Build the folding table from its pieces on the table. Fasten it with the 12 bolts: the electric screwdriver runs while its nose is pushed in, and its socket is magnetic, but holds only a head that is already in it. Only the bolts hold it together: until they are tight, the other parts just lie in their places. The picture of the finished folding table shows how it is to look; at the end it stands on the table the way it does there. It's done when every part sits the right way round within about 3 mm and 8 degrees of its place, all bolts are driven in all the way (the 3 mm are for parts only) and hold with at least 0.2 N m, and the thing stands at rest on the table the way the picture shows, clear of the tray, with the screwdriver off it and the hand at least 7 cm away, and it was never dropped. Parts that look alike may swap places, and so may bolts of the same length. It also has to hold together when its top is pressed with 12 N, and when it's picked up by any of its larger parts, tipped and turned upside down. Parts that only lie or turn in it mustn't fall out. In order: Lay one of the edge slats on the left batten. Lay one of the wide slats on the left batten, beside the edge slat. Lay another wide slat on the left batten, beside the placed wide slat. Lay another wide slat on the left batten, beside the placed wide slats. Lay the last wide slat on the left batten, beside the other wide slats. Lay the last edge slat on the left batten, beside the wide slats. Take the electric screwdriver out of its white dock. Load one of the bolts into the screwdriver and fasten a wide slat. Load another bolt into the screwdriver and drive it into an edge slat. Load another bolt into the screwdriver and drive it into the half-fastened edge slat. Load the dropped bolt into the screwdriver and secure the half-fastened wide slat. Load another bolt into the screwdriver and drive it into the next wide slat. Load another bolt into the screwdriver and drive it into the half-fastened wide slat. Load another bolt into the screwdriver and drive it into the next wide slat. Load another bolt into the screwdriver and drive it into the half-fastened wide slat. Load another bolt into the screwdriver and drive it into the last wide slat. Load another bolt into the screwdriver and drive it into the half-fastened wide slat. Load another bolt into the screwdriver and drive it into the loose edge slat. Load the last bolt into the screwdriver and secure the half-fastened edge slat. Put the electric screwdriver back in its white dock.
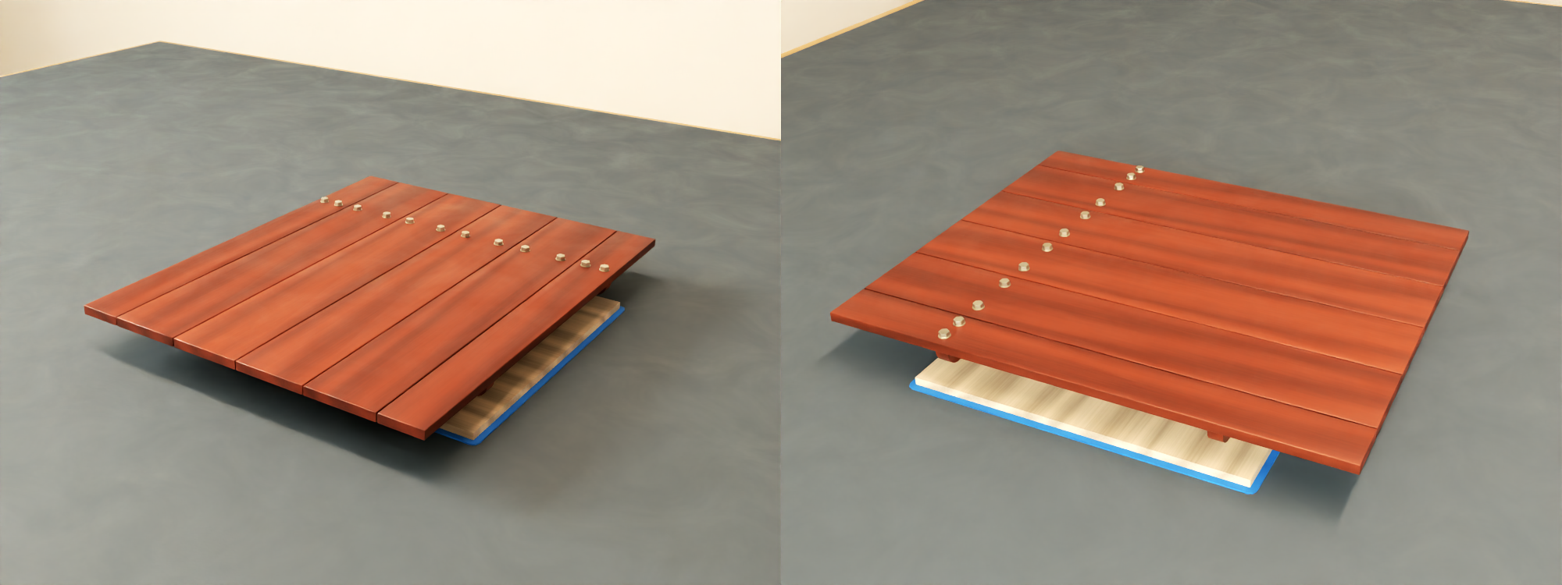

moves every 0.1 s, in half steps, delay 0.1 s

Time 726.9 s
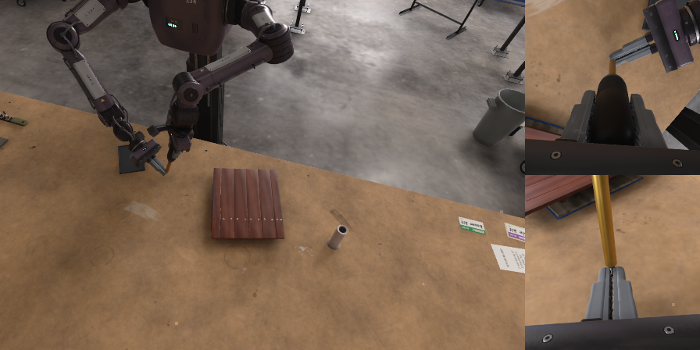C551 R443755449574547453446500416001e356665518 L454716442474595516466475591033e530624474

L499502503485552511500
L499500503482566513500
L497498504480574514500
L497498504478576515500
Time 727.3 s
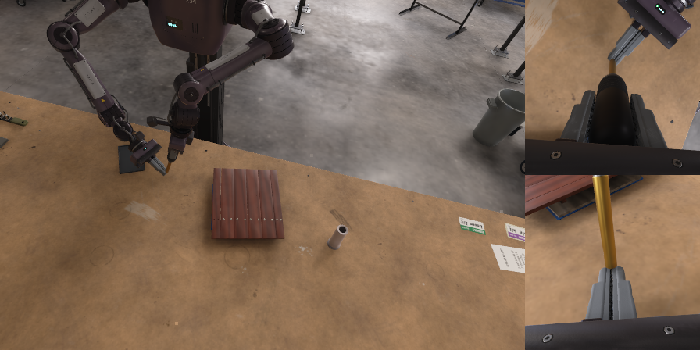C551 R444755449574547453446500416001e356665518 L454716442474595517522489597033e529620474

L499498503478576515500e483480501
L500498504480572514500
L500498504482566513500e493500499
L499500503487550510500
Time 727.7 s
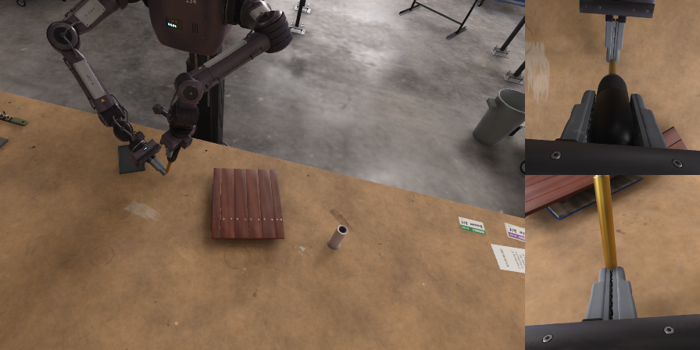C551 R444755449574547453446500416001e356665518 L454716442474595516568506573033e527617475

L499500503493528508500
R500496500 L500498504497512504500
L500498504
hold
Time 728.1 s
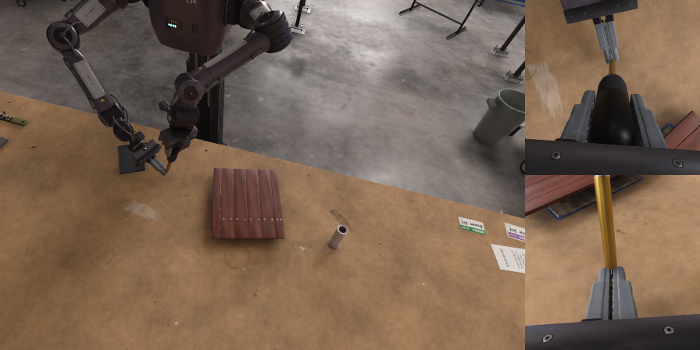C551 R443755449574547453446500416001e356665518 L454716442473595516574509566033e527616475

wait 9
R501498502498500501515
R501498502498500501511
hold
hold
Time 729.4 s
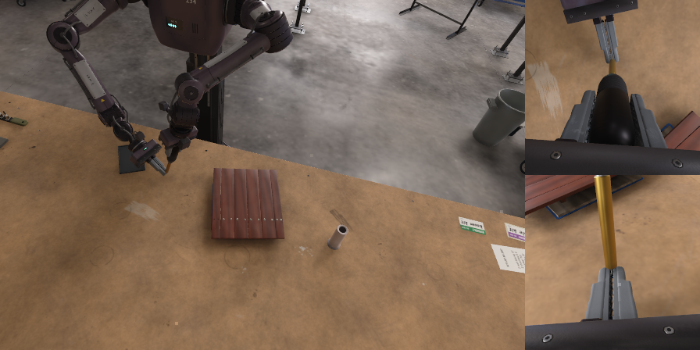C551 R443755449574547452446499416008e356665518 L454717442474595517574509567033e527616475

hold
hold
hold
R498496505 L502490499
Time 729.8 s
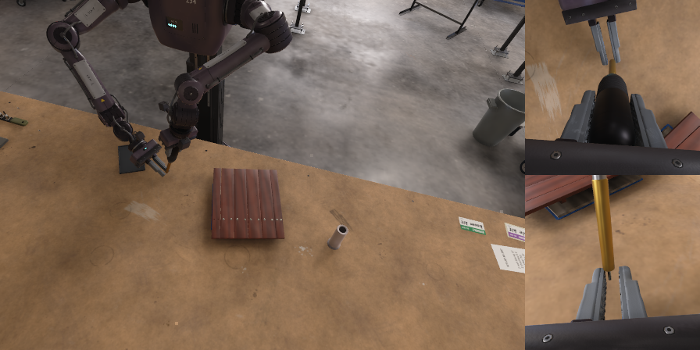C551 R444755449574547453447499416012e356665518 L454717442473595517574509566033e527617475

R493492508 L505484497500498500500
R485484511502502499500 L512478492501490497500
R481476516505504497500 L517476490502482495500
R477474522520512495500 L523480483506470493500
